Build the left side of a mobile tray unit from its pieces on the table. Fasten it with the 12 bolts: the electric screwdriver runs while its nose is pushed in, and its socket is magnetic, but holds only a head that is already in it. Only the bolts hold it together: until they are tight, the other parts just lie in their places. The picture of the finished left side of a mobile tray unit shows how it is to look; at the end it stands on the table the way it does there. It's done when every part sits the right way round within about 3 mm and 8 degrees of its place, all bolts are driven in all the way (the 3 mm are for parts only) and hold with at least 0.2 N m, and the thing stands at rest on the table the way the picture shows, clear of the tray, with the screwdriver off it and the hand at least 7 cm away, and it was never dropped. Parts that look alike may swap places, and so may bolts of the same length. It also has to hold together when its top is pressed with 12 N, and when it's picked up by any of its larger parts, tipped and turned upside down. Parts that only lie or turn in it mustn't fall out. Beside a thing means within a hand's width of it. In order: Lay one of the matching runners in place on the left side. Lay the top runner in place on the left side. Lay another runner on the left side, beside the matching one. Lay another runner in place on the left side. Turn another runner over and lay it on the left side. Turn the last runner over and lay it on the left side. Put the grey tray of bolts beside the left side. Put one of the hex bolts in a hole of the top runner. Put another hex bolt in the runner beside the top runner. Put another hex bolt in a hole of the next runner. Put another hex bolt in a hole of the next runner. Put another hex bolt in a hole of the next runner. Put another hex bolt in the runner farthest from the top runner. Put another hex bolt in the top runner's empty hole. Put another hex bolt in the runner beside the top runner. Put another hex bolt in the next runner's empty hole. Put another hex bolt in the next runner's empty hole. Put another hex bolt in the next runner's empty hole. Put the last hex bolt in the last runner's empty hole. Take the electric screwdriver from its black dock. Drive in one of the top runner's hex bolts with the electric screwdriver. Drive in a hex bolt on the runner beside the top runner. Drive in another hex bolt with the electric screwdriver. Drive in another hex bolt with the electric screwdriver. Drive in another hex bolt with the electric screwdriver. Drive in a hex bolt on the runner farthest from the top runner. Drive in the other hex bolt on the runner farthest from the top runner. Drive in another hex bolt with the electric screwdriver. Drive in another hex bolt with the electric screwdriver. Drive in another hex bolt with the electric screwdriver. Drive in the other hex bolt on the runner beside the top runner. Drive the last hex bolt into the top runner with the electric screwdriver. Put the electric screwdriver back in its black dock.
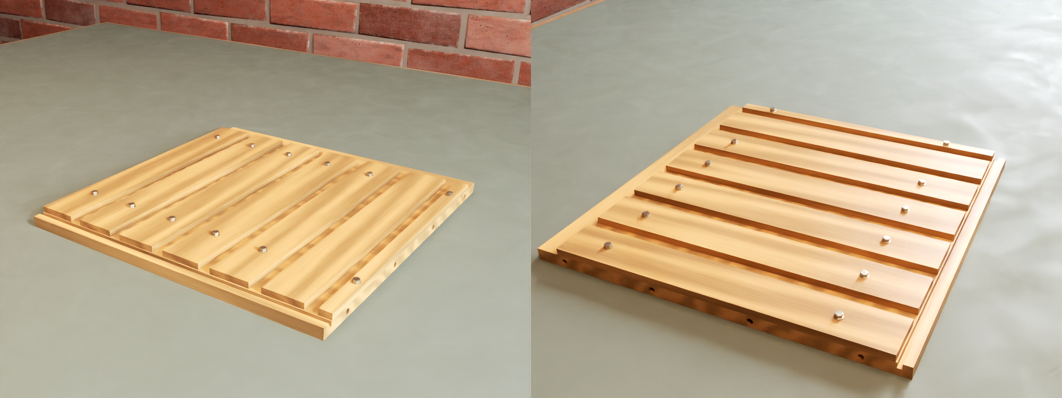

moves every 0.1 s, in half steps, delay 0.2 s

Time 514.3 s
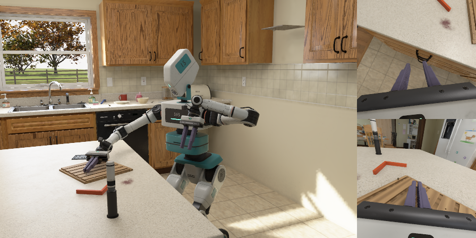C510 R370640669478531408403500523006e394613806 L506609664474591467422500562039e595570674

R496504498533500492500
R500504500524500495500
R502504500
R500504498502500500500
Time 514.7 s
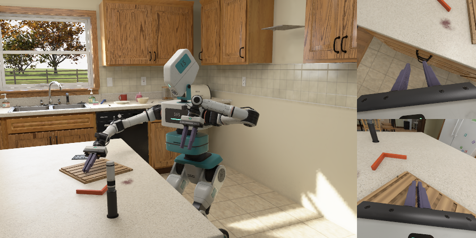C510 R369640668481553417403500523006e391601799 L506609664474591467421500562039e595570674

hold
R498502496
R498502496498500500500
R500502498494500501500
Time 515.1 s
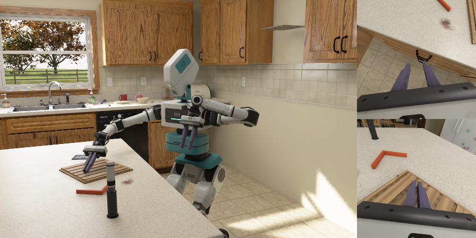C510 R369641668481554418403500523006e391601798 L506609664474591467422500562039e595570674

R500500500488500503500
R500500500484500504500
R500500502478500505500
R500500504476500505500
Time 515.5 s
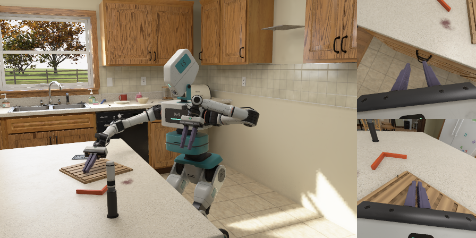C510 R369641668480547414403500523006e391604801 L506609665474591467422500562039e595570674

R500502504478500505500
R500502502482500504500
R502502502486500504500
R500500502490500501500
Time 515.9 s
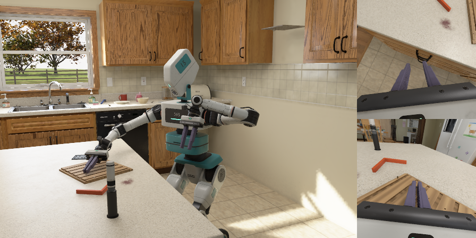C510 R370641669478532408403500523006e394613806 L506609664474591467422500562039e595570674

R500500500496500500500
hold
R500502500
hold
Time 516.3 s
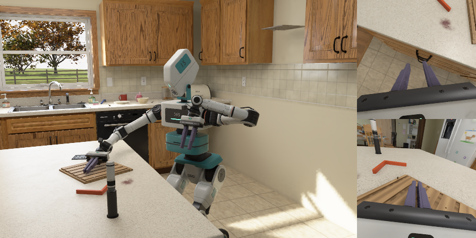C510 R370641669478528407403500523006e395616807 L506609664474591467421500562039e595570674

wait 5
R500500500500500500514
R500500500500500500508
hold
hold
